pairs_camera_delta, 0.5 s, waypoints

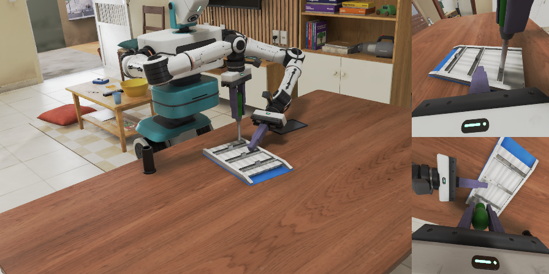R 121 -88 1664, 8 92 38, -61 35 -71, 35. L 171 37 1672, -51 73 -45, -78 -18 59, 0. Base. Camera 722, -7 -92 -39

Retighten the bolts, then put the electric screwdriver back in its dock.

R: position x=+1 y=+16 z=+7 rotation rx=+0.0 ry=+0.0 rz=+0.1 grip=-35 | L: position x=+1 y=+3 z=+2 rotation rx=+0.4 ry=+0.0 rz=-0.1 | base forward=+0 left=+0 turn_left=+0.0
